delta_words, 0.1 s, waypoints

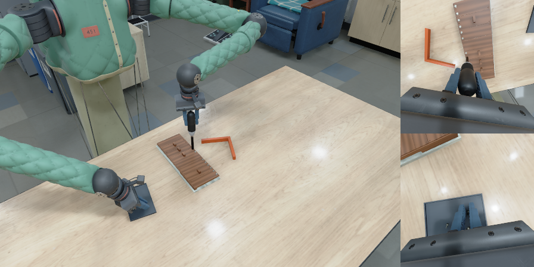R -225 914 680, 45 86 23, 43 1 -90, 11. L -54 758 964, 0 100 0, -99 0 -14, 32. Base. Camera 1693, -2 65 76, 100 2 0

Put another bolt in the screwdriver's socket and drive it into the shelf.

R left 3 up 17 tipnear 1 cw 2 tipleft 4 L down 4 tipaway 0 close 32 B500500500
